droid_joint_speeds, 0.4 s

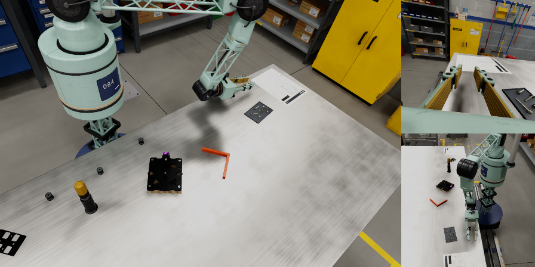R joints -36 85 117 -27 -97 -10, 587 606 54, 42 88 -23, 90 -43 -1, 40. Torso joints 303. Base. Camera 876 -629 1011, -26 59 -76, 86 50 9

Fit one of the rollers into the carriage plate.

[0.02, -0.20, 0.20, 0.02, 0.26, 0.02, 0.77, 0.000, 0.000, 0.000, 0.000]
